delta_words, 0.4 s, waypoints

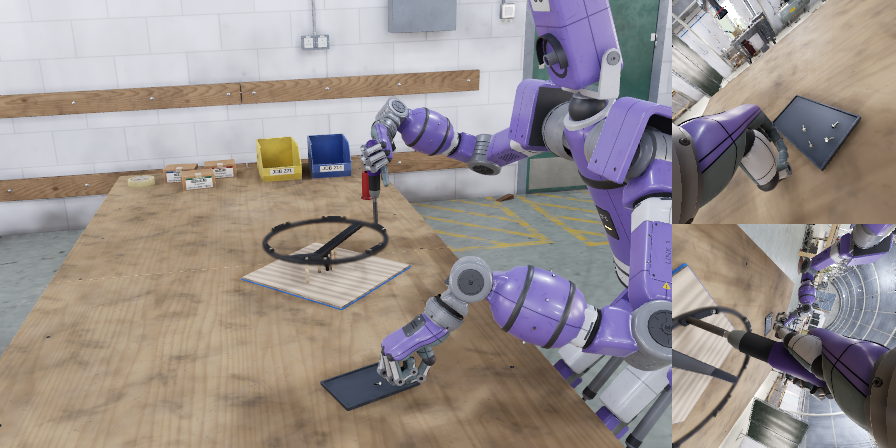R 35 394 1570, -81 41 -42, 49 7 -87, 0, tips 66 95 79, 21 39 85, 4 31 71, -12 25 54. L 92 623 965, 0 100 -1, 99 1 14, 0, tips 17 -41 106, 19 -50 107, 7 -45 63, -10 -43 56. Base. Camera 646, -1 32 95, 100 4 0

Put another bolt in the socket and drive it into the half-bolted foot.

R left 2 down 4 tipaway 0t498500501i500499493m500502492r501503496 L right 0 open 1t502489493i503511493m500500501r500501501 B500500500
